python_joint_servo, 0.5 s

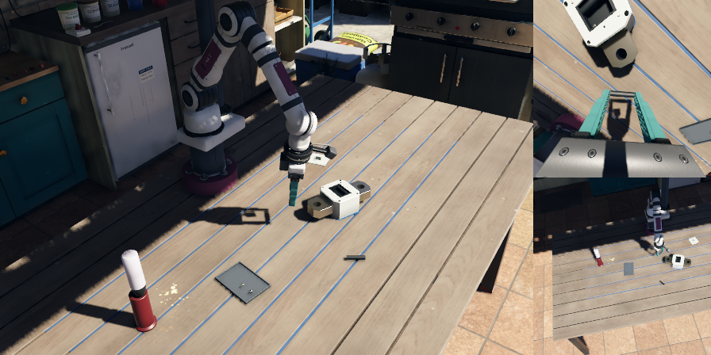R joints 8 32 110 -9 59 118, 327 -24 90, -20 11 -97, 53 -82 -20, 45. Camera 943 -900 860, -52 65 -56, 80 60 -4
arm.servo_j([0.138, 0.555, 1.927, -0.160, 1.025, 2.066])
arm.gripper.move(0.045)

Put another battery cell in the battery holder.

arm.servo_j([-0.137, 0.648, 1.705, -0.185, 1.072, 1.875])
arm.gripper.move(0.039)
